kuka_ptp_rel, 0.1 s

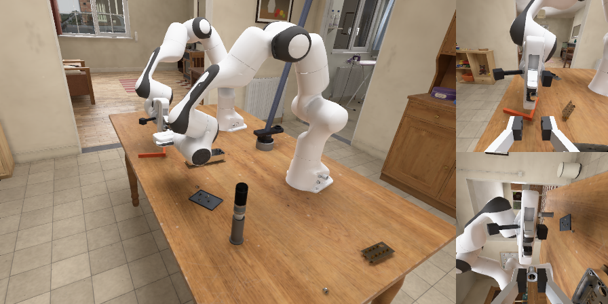R joints -16 30 33 126 94 68 -67, 550 -33 199, 0 100 -4, 5 -4 -100, 12. L joints 4 25 10 127 99 78 -151, 548 44 203, 0 -100 -4, -100 0 4, 22. Camera 879 1028 630, -47 -76 -45, -87 50 6

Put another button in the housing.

R: PTP_REL {A1 0.95, A2 -2.80, A3 -0.26, A4 1.55, A5 -1.22, A6 -3.33, A7 -2.37}
R: GRIP(0.0)
L: PTP_REL {A1 -0.49, A2 -2.53, A3 -1.21, A4 0.76, A5 -3.00, A6 -1.67, A7 5.69}
